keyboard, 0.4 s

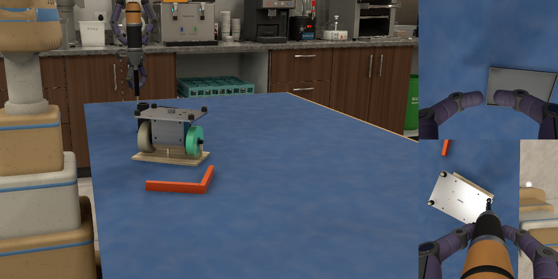R -184 67 1139, 0 100 1, -99 1 -16, 29, tips 0 -23 146, 0 23 146. L -270 282 1680, 2 100 -2, 37 1 93, 11, tips 0 14 130, 0 -13 130. Base. Camera 1139, 0 27 96, 100 0 0

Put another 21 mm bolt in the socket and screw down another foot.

R> x15 L> d55 f39 s3 i1 e28 x1
